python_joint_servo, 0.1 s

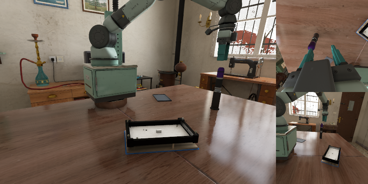R joints -42 48 13 65 -11 67 40, 405 431 288, 2 1 -100, 26 -97 0, 62. Camera 793 -322 307, -81 53 -27, 54 84 2
arm.servo_j([-0.742, 0.839, 0.219, 1.132, -0.191, 1.172, 0.702])
arm.gripper.move(0.062)

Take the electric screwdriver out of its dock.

arm.servo_j([-0.823, 0.934, 0.197, 0.953, -0.166, 1.264, 0.836])
